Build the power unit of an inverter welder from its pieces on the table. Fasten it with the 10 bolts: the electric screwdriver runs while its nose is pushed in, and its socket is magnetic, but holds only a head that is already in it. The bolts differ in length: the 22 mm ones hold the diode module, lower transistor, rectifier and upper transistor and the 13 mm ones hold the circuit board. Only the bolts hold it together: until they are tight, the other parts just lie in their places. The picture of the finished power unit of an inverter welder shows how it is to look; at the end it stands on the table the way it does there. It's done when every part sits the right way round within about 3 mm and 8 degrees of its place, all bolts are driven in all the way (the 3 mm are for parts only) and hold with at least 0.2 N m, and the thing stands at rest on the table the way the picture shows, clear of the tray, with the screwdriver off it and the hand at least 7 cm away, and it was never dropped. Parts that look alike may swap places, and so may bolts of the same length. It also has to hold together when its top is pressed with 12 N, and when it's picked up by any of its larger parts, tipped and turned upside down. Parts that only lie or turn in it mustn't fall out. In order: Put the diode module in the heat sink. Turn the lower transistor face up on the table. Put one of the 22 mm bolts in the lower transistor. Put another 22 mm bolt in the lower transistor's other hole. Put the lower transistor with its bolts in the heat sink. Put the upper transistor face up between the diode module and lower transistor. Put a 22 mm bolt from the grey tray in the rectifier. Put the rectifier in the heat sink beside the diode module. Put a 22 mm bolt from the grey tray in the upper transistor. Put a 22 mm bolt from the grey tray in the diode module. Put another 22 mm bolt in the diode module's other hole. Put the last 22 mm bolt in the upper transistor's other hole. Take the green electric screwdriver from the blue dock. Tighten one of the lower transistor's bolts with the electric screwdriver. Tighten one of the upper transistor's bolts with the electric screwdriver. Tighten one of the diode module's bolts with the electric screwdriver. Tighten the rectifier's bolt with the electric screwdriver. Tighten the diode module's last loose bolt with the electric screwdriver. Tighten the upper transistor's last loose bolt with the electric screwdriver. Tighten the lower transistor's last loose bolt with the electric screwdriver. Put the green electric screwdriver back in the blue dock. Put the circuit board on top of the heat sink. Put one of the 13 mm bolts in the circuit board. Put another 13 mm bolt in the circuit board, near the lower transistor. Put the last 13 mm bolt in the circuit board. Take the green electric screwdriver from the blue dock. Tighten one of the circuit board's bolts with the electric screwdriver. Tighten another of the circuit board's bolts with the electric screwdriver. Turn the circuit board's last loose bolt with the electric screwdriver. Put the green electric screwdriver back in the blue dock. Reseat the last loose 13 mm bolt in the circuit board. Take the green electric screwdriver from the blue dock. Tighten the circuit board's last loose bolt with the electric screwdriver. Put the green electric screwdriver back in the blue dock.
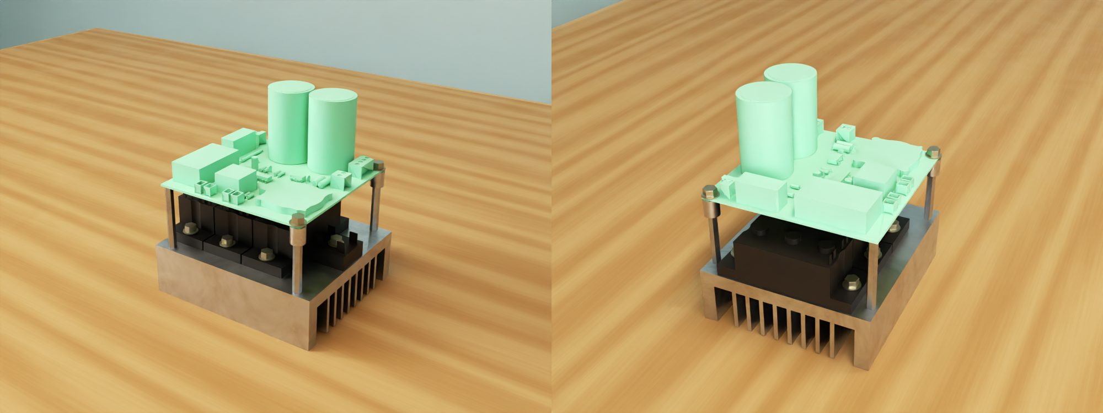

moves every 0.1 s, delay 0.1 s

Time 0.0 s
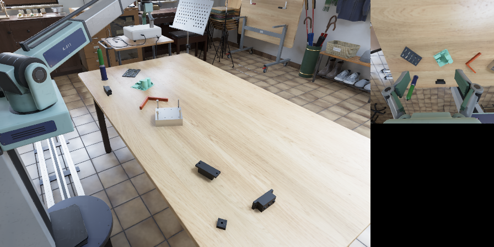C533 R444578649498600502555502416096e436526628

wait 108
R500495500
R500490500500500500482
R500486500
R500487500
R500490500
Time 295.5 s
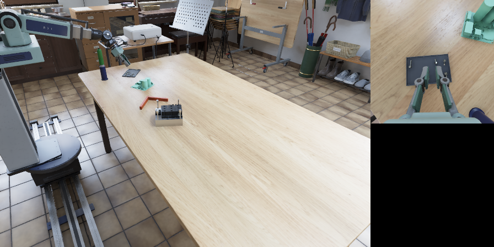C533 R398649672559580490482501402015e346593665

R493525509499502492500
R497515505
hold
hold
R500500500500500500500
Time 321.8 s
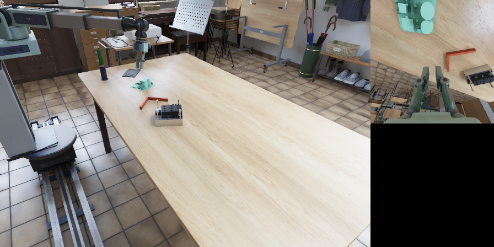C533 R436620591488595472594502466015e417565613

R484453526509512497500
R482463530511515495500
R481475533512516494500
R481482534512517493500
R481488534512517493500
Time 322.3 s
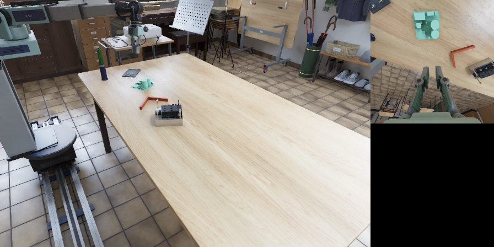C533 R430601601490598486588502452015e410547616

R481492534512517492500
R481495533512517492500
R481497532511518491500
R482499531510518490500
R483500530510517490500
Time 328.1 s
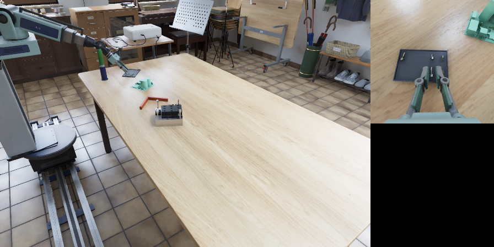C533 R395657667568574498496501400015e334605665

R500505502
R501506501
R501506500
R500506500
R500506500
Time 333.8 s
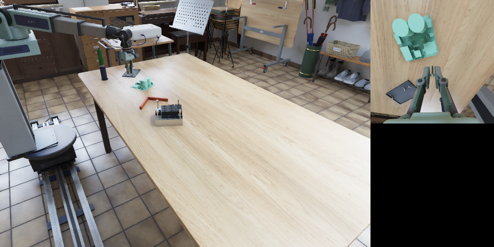C533 R414642617502600501435502424011e390581623

R507506483
R503503491499502499500
hold
hold
hold
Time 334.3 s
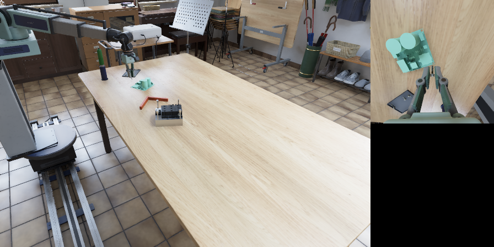C533 R417644611504600499430502428011e392583617

hold
B500499500
B501492500
B501479500
B500466500
B500455500
B500446500
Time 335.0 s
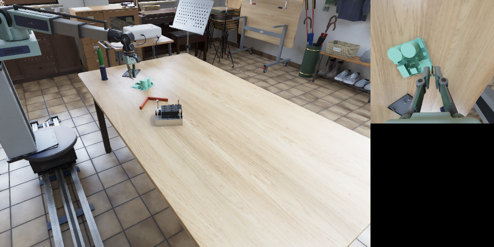C533 R421644605504600498431502428011e396583611

B500439500
B501435500
B501435500
B500437500
B500442500
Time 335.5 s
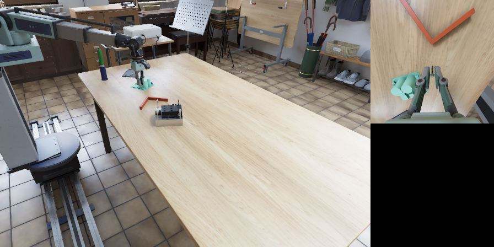C533 R438644578504600499431502428011e414583584

B501449500
B501458500
B500470500
B500483500
hold
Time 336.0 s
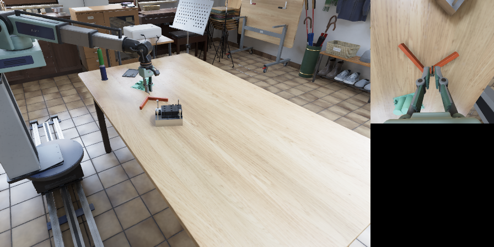C533 R452644556504600499431502428011e427583562

hold
hold
hold
hold
hold
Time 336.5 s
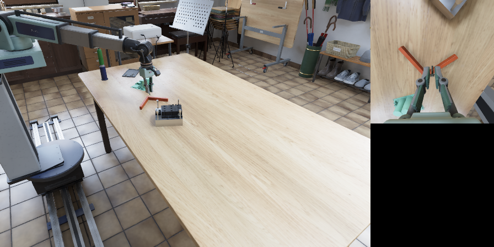C533 R453644555504600499431502428011e428583561

hold
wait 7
R502492494501502501500
R506483487503504503500
R510473477505507505500
R514468469507509507500
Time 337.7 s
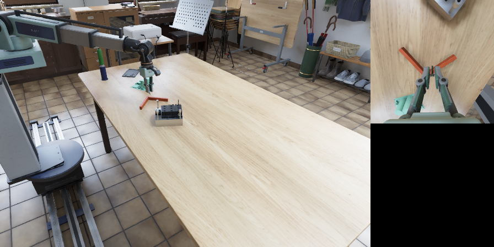C533 R453642554503600500429502429011e429581559

R516471463509512508500
R518476460511514509500
R518484459512515509500
R518488459513515509500
R518492461514515508500
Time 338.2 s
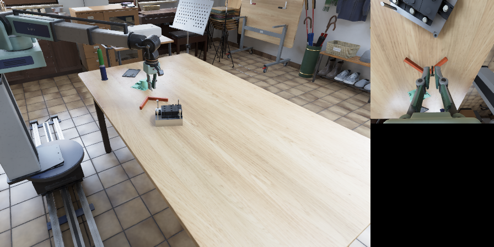C533 R460631539493599513418502443011e442572539

R518495461514516508500
R519498461514516507500
R519500461514516507500
R520501460515516506500
R521502459515516505500
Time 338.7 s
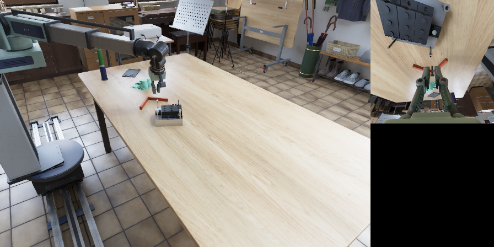C533 R468628523488593535407502463011e454574512

R522505457516515504500
R523508454515515503500
R521516455513513503500
R518523461511511502500
R512529474507507501500
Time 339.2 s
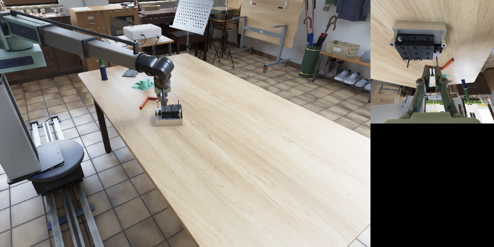C533 R477630505493582557401501485011e461581484

R506532487
R502530496
R500526500
R499518500
hold
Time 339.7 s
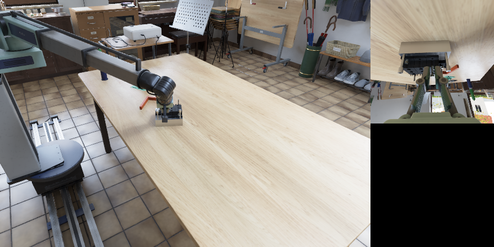C533 R480642499496578562400501491011e463594475

R500503500
hold
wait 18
R500501501
R499503502500500501500
R499504503
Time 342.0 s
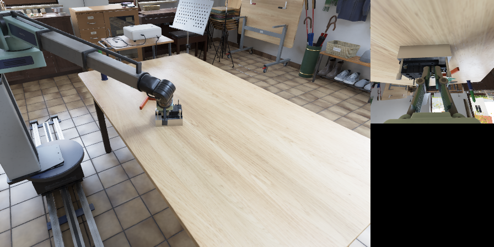C533 R480645499496578562400501491011e463597475

R499506502
R500506501
R500506500
R500506500
R500506500
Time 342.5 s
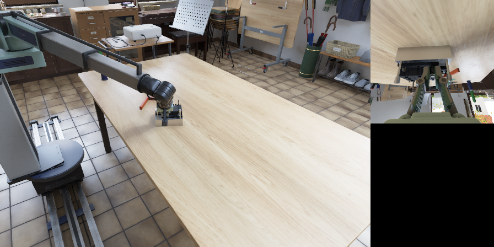C533 R479647499495578562400501491011e463598476

R500507500
R500506500
R500505500
R500504500
hold
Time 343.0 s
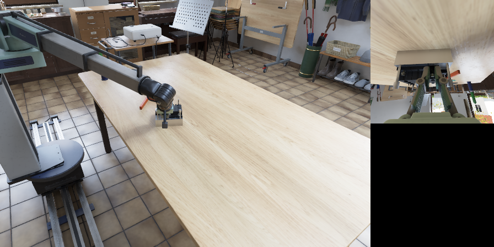C533 R479650499495578562400501491011e463601476

hold
hold
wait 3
R500500500500500500514
R500500500500500500504
hold
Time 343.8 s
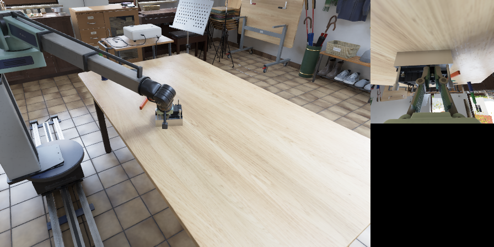C533 R479650499495578562400501491016e463601475

hold
hold
hold
hold
hold
